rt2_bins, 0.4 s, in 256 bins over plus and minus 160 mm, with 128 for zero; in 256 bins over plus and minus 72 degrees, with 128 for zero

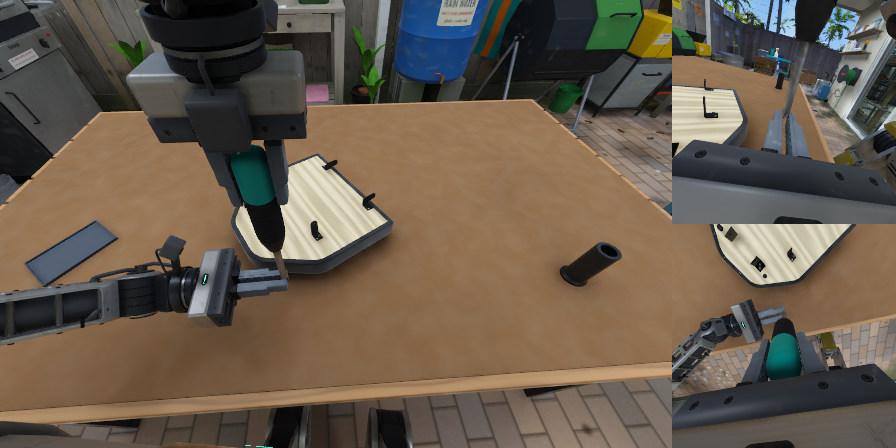R 311 99 300, 0 0 -100, 13 -99 0, 36. L 306 107 113, 17 -98 0, -98 -17 2, 7. Base. Head 4 50. Camera 117 5 486, 64 4 -77, 7 -100 0

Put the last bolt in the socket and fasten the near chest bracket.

0 128 128 128 128 128 128 196 127 130 127 128 128 128 217 128 128 128 128 128
